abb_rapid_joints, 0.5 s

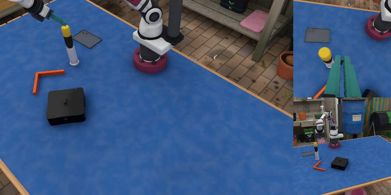R joints 27 40 61 -75 145 -88, 294 -229 279, -60 -1 -80, -3 100 1, 6. Camera 776 697 961, -47 -44 -77, -68 73 0
MoveAbsJ [27.3,40.1,61.5,-75.4,145.0,-88.5], vmax, fine, tool0;
g_MoveTo 6.0;

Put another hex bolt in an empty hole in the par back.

MoveAbsJ [5.0,51.1,50.2,-103.2,157.2,-116.7], vmax, fine, tool0;
g_MoveTo 0.0;
